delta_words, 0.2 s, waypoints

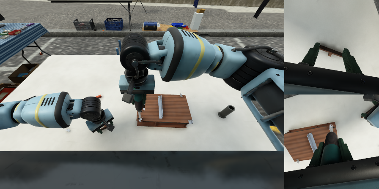R -14 341 236, 2 100 0, -100 2 0, 32. L -198 553 204, 0 100 0, -77 0 -64, 56. Base. Camera 610, 0 78 62, 100 0 0

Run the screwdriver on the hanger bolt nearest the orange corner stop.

R right 4 up 5 near 1 tipaway 0 close 32 L right 0 B500500500
